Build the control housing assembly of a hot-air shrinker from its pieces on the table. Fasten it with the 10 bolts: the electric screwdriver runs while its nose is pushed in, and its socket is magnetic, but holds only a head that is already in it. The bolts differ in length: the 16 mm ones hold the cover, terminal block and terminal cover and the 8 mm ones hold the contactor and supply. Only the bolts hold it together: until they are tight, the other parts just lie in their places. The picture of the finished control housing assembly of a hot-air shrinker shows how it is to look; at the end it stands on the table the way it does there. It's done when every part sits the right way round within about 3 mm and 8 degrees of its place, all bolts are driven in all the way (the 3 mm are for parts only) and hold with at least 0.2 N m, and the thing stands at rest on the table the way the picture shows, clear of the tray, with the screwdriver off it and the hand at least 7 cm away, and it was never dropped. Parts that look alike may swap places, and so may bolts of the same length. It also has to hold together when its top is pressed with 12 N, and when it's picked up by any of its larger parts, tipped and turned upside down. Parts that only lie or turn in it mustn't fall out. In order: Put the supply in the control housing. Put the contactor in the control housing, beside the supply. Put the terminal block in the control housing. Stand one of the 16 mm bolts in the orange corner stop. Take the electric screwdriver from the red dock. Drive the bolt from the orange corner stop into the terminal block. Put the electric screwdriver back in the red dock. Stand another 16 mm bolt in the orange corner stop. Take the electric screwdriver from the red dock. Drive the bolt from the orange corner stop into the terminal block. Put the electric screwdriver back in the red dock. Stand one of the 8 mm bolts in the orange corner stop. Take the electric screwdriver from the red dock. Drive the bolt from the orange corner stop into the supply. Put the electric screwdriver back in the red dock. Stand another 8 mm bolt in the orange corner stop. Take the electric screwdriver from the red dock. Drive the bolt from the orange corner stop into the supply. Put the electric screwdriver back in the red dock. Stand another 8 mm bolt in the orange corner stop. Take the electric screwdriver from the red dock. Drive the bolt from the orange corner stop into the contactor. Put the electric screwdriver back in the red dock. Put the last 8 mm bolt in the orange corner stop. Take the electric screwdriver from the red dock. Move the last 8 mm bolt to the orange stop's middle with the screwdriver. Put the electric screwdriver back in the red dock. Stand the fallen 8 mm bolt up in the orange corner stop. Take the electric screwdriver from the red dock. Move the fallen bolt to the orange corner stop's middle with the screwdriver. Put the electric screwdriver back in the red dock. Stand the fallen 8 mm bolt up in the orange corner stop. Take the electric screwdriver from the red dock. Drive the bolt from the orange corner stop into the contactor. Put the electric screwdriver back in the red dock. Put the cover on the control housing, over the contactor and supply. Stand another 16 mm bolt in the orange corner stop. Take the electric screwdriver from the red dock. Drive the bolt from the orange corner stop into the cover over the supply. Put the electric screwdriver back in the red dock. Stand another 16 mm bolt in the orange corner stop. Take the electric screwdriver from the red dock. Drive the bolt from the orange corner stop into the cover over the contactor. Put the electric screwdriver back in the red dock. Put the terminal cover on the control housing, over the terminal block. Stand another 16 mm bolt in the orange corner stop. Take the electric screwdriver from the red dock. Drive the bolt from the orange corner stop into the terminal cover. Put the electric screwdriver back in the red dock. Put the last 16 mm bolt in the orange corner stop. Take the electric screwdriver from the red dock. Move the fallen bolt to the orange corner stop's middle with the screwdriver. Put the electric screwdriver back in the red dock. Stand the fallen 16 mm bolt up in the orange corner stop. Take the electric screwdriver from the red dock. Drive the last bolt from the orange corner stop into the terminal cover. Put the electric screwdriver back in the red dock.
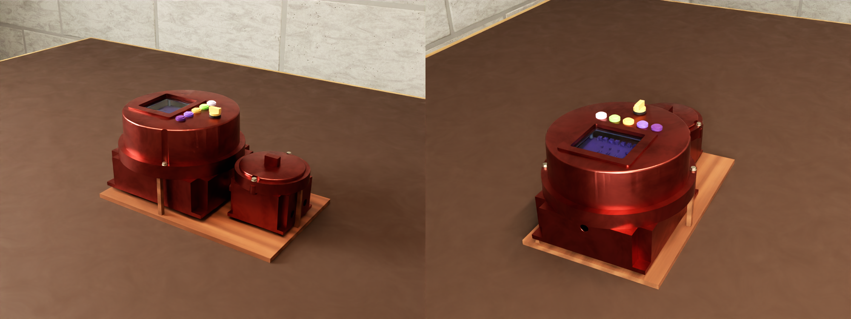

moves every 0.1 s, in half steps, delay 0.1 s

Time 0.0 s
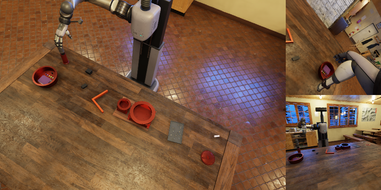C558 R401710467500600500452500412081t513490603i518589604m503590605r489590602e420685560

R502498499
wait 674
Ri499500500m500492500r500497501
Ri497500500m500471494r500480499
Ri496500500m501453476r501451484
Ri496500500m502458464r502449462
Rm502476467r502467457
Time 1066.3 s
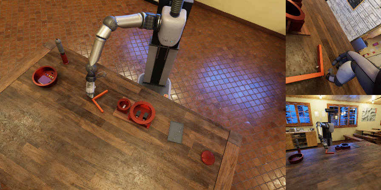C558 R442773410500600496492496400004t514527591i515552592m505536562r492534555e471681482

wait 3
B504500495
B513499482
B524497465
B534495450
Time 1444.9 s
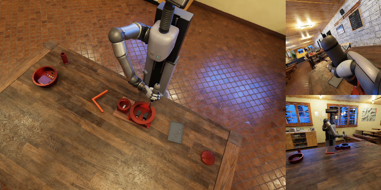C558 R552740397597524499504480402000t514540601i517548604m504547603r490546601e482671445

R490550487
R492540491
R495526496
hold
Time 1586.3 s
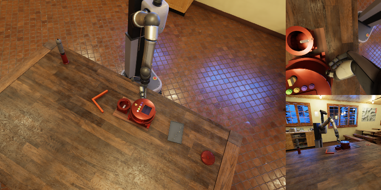C558 R526766406506557418496582557014t513526604i518553605m504553605r490553602e530660468

Rt500499500
hold
R501500497
hold
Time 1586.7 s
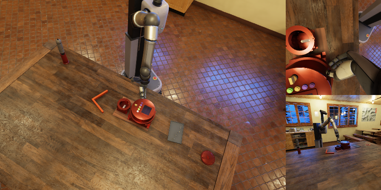C558 R526766405507557418496582557012t512527604i518553605m504553605r490553602e530660468

hold
Rt501497501
Rt501496501
hold
hold
Rt501496502
Rt501495502
hold
hold
hold
R501500497
Rt501495501
hold
Rt501494501
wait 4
Rt501494500
hold
hold
Rt501493501
hold
R500498500
R499496510
R499490517t501494502
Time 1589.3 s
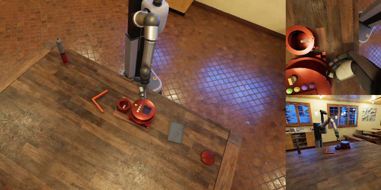C558 R526766406507558419496582558014t512526604i518553605m504553605r490553602e530660468

R498474520t501495502
R498460520t500502501
R500448519t500505499
R501448516t499505499
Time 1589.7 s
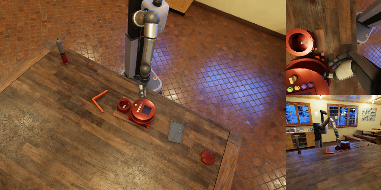C558 R525763408507557418496582557020t513520606i518553605m504553605r490553602e529656471

R500454514
R499466510t499502500
R500480507
hold
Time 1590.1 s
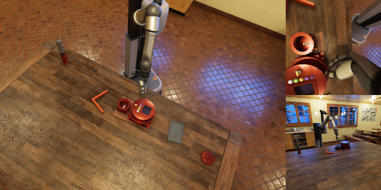C558 R525755411507557418496582557015t512525605i518553605m504553605r490553602e531651476

hold
hold
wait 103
R501492502
R503478501
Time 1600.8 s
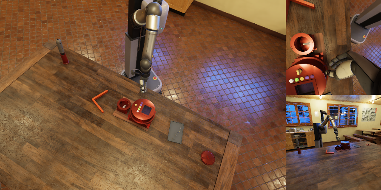C558 R525754411507558419496582557014t512526605i518553605m504553605r490553602e531650477

R503460501
R504438502
R501428502e531478547
R501434502
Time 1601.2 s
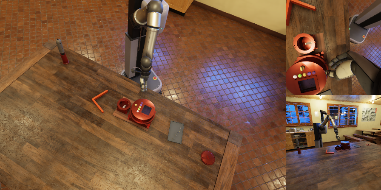C558 R525748411507558419496582557014t512526605i518553605m504553605r490553602e533648481

R500452500
R500474500
hold
hold
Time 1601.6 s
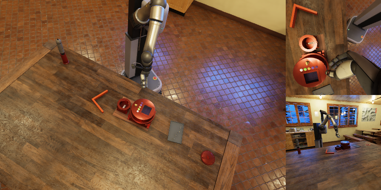C558 R525739411507558419496582557014t512526605i518553605m504553605r490553602e537645487

hold
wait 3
B506499500
B516499500
B528498500
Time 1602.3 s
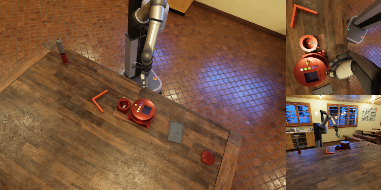C558 R525738410507557418496582557014t512526605i518553605m504553605r490553602e538645486

B538496500
B547495501
B555495501
B561495500
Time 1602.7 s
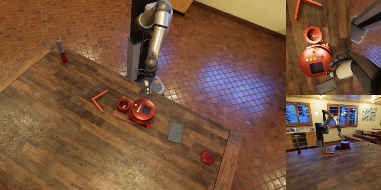C558 R532739396507557418496582557014t512526605i518553605m504553605r490553602e544645472

B564494500
B565494501
B565494501
B563494501
